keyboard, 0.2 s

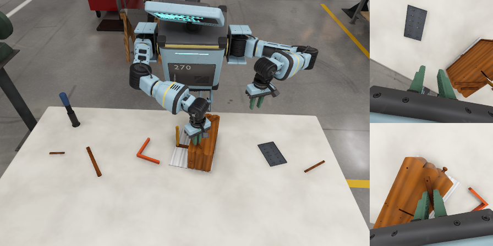R 54 879 740, 0 100 1, -85 0 -53, 11. L 332 770 867, 0 100 0, -96 0 -30, 27. Base. Camera 1823, 0 71 70, 100 0 0

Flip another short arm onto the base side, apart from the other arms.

R> d3 f3 w2 x3
